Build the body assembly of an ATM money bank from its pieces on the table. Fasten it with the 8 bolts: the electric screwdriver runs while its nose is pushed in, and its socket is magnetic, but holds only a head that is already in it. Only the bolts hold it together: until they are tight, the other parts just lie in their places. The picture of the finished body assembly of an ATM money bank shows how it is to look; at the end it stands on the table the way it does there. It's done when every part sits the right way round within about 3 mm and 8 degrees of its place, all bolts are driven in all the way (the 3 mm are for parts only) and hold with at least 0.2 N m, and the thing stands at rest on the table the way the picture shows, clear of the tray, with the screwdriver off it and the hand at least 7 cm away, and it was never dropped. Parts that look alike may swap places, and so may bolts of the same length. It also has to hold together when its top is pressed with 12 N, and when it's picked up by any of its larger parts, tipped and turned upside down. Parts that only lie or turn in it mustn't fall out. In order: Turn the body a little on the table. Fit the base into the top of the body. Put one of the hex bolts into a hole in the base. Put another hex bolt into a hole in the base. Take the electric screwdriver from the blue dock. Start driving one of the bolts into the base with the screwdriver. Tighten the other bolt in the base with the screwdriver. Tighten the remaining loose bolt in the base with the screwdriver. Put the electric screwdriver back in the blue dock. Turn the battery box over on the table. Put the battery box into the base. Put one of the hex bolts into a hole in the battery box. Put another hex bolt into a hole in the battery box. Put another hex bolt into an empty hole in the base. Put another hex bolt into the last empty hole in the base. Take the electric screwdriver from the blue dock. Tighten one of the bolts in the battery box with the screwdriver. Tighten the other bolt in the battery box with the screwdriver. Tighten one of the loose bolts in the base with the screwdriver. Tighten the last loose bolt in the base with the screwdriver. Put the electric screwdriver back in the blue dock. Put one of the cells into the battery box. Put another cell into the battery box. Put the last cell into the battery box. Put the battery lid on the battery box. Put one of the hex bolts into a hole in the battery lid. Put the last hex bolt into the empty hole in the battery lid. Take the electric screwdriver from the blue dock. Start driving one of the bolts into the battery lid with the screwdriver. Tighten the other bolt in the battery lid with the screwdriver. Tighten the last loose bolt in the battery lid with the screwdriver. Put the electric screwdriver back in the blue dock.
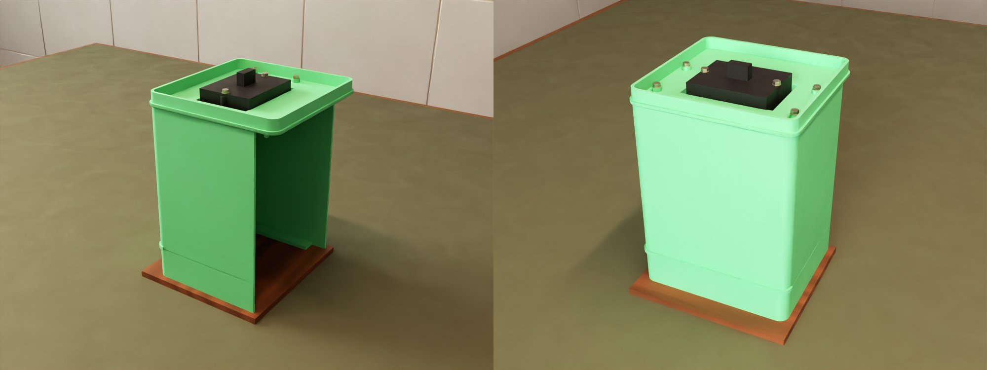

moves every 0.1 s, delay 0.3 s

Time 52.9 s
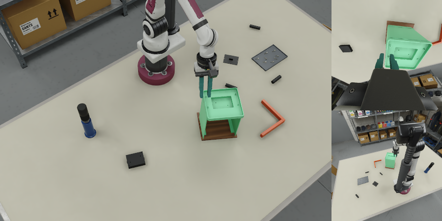C557 R541792457504596473600498509016

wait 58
R500499500500500500495
R504498504500499500500
R509496509501497500500
R517493518502494500500
R524490528503491500500
R530491536504489501500
R534493540505488501500
R536498542505488500500
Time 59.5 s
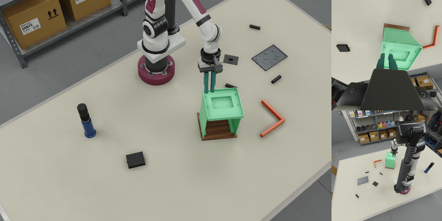C557 R548789465506597475599498517011

R536504543505488500500
R535510542505488500500
R533516542505489500500
R532522540505490500500
R531526539504490500500
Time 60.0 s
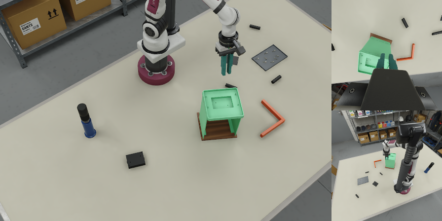C557 R566789486508598483593499537011

R530528539504490501500
R529529539504491501500
R529528539504491500500
R528527539504491500500
R528527539503491501500
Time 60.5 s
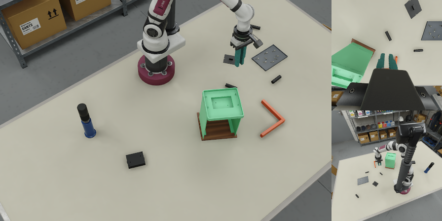C557 R582803506507599490585499552011

R528527539503491501500
R528528539503491501500
R528528538503491501500
R528528537503492501500
R528529537503492501500
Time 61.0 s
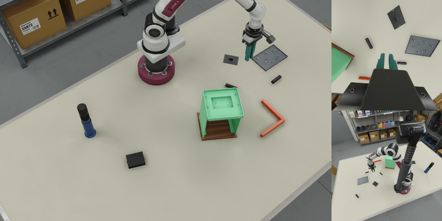C557 R597817526505600495576500565011

R527528536502492501500
R525527534502492501500
R519520527502494500500
R513513518502496500500
R507506510
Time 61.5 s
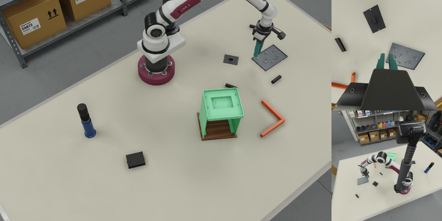C557 R611831545501600498565501576011

hold
hold
hold
hold
hold
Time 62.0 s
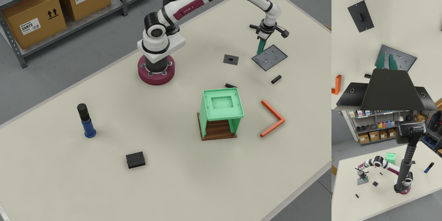C557 R614835550501600499562500578011

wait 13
R501500500500500500505
R502500499497500500500
R503501498493501499500
R505502496486502497497
R509501495480503494500
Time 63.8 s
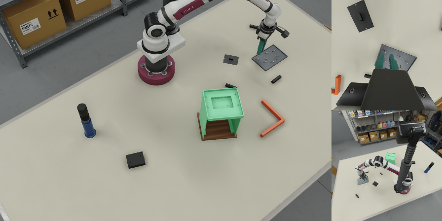C557 R615835550501600498563501578016

R513500495475502490500
R516501495474501485500
R519500496477497481500
R520500497481493478500
R520499499486490477500
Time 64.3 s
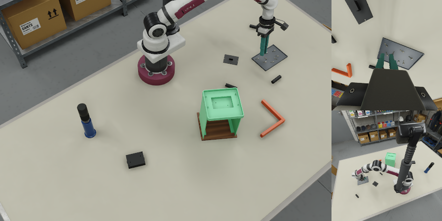C557 R620835547513592463567519572013

R519500502491488478500
R518500504497485481500
R517501504501484484500
R514503504504484488500
R511507505505486491500
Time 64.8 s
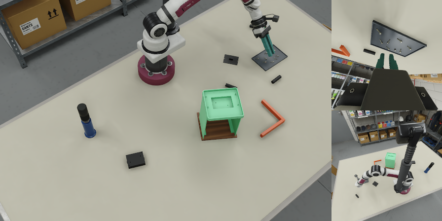C557 R630835547552570452559511580013

R506511504504490495500
R502513502
R501509500
hold
hold
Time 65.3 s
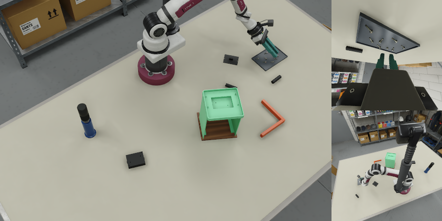C557 R634839549570564468543499590013

hold
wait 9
R500500500500500500496
hold
R500502500
R501506499500499499500
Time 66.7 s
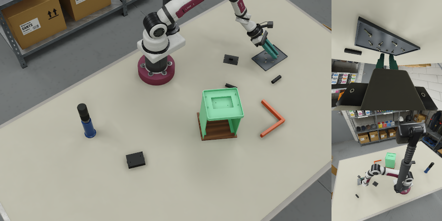C557 R635840549570564468543499590012

R501508499
R501508499
R500505499
R500502500
hold
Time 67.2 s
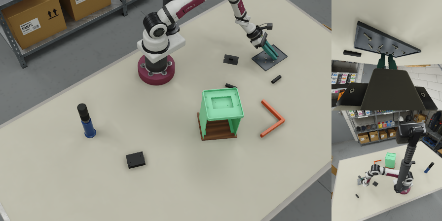C557 R635843548570564468542499591009

R500500500500500500491
hold
hold
hold
hold
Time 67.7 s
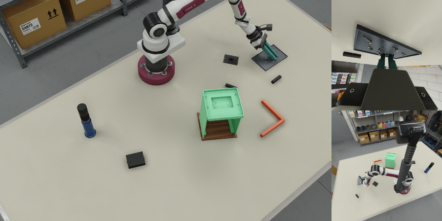C557 R635844548570564468542498591008

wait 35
R500494500
R500487499500501500500
R495478490500509498500
R487472477501518496500
R480471468502526495500
R476473463503531495500
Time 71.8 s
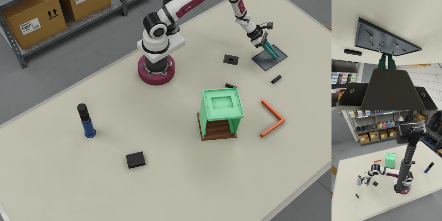C557 R634839547570563465546498589006

R474474460503534495500
R472474459504535496500
R471475459505534498500
R471476460507534499500
R471476461508534499500
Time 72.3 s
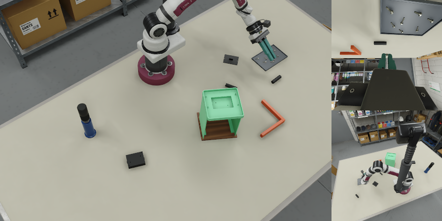C557 R622824528549561438584486553006

R471476462510533499500
R471476462512532499500
R471476462514531499500
R471475464516530499500
R471474465517529498500
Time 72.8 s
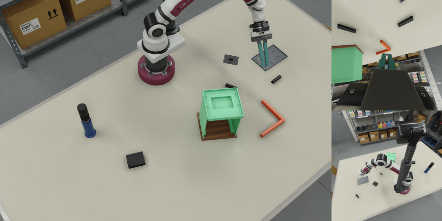C557 R608811508512572432598480496006

R472474465520526496500
R473475465522523493500
R474477466523522491500
R476480467523521490500
R477484467523521488500
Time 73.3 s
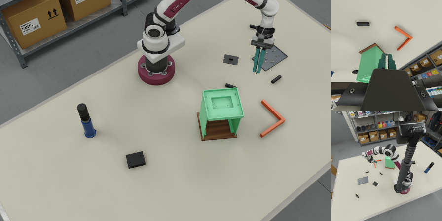C557 R593798490491592461582485445006

R478488468522521487500
R480492468521520485500
R482496467520520484500
R484501465516521482500
R486506465511523481500
